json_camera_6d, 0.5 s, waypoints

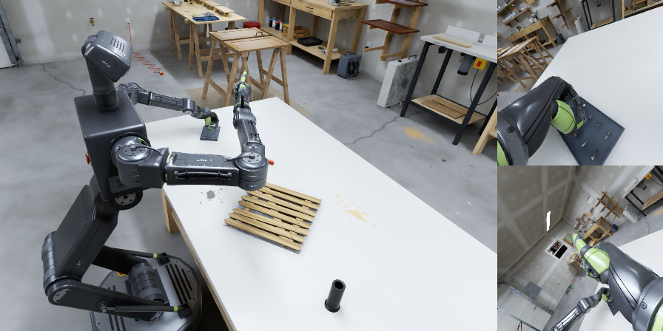R -74 -318 1292, -68 -53 51, 73 -47 49, 0, tips 67 94 79, 22 44 75, 5 40 71, -11 38 69, -29 46 75. L -186 -202 1821, 26 80 55, -51 59 -62, 0, tips 17 -39 106, 19 -52 108, 7 -44 69, -10 -41 62, -22 -40 55. Base. Camera 942, 4 -81 -59
{"right": {"position": [-0.074, -0.318, 1.292], "rotation": [0.022, -0.707, -0.707, 0.730, -0.472, 0.495], "gripper": 0.000, "thumb": [0.067, 0.094, 0.079], "index": [0.022, 0.044, 0.075], "middle": [0.005, 0.040, 0.071], "ring": [-0.011, 0.038, 0.069], "little": [-0.029, 0.046, 0.075]}, "left": {"position": [-0.186, -0.202, 1.821], "rotation": [0.818, 0.117, -0.563, -0.512, 0.594, -0.621], "gripper": 0.000, "thumb": [0.017, -0.039, 0.106], "index": [0.019, -0.052, 0.108], "middle": [0.007, -0.044, 0.069], "ring": [-0.010, -0.041, 0.062], "little": [-0.022, -0.040, 0.055]}, "base": [0.000, 0.000, 0.000]}

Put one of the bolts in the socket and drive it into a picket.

{"right": {"position": [-0.073, -0.318, 1.292], "rotation": [0.019, -0.709, -0.705, 0.730, -0.472, 0.494], "gripper": 0.000, "thumb": [0.065, 0.095, 0.079], "index": [0.022, 0.044, 0.072], "middle": [0.005, 0.041, 0.067], "ring": [-0.011, 0.039, 0.067], "little": [-0.029, 0.045, 0.074]}, "left": {"position": [-0.165, -0.191, 1.771], "rotation": [0.601, -0.055, -0.797, -0.618, 0.600, -0.508], "gripper": 0.000, "thumb": [0.017, -0.041, 0.105], "index": [0.019, -0.051, 0.108], "middle": [0.007, -0.044, 0.069], "ring": [-0.010, -0.041, 0.062], "little": [-0.022, -0.040, 0.055]}, "base": [0.000, 0.000, 0.000]}
